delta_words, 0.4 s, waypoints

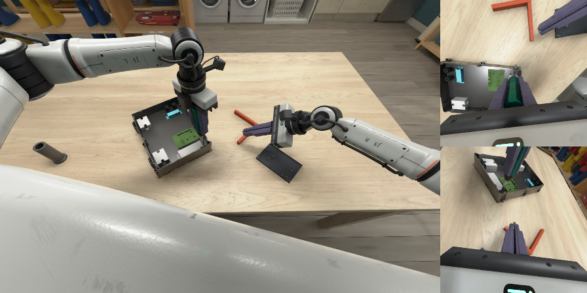R 102 492 380, -65 67 34, 17 -31 93, 2. L -67 438 360, 1 100 0, 72 -1 -69, 29. Base. Camera 569, 0 84 54, 100 0 0

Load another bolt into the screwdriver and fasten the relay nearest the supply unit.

R left 31 up 12 away 28 tipnear 1 cw 7 tipleft 15 close 1 L left 1 down 5 tipaway 0 close 29
